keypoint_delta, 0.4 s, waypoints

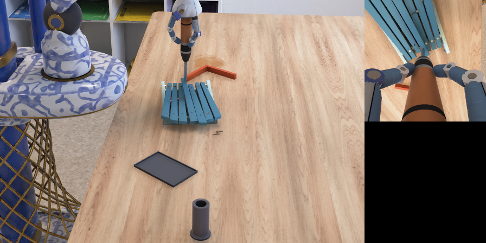R 10 706 1821, -5 100 5, -63 -7 78, 29, tips 0 -25 146, 18 11 144, -18 12 144. Base. Camera 903, 0 48 88, 100 0 0

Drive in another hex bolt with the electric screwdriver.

R500499500490499511509501488t499521489i480491488m523484485 B500500500
